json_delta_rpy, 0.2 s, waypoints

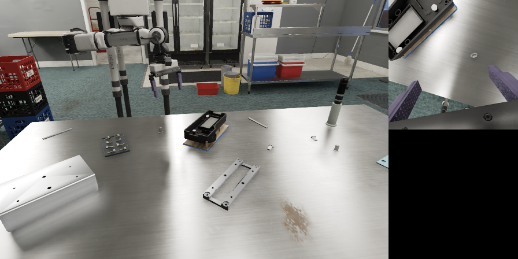R 653 177 192, 6 12 -99, 48 -87 -8, 110. Base. Camera 1630 177 520, -88 10 -47, 12 99 -1

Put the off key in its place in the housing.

{"arm": {"position": {"x": 11.0, "y": -24.5, "z": 4.1}, "rotation": {"roll": -4.2, "pitch": 1.8, "yaw": 3.9}}}
